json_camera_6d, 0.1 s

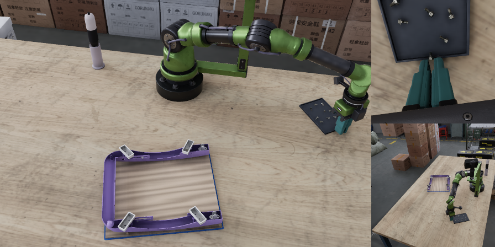R 499 16 1304, -1 69 72, 89 -32 32, 6. Camera 961, 0 -70 -71
{"arm": {"position": [0.499, 0.016, 1.304], "rotation": [-0.452, -0.646, 0.615, 0.892, -0.318, 0.321], "gripper": 0.006}}

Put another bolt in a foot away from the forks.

{"arm": {"position": [0.499, 0.015, 1.303], "rotation": [-0.451, -0.647, 0.615, 0.893, -0.317, 0.320], "gripper": 0.014}}
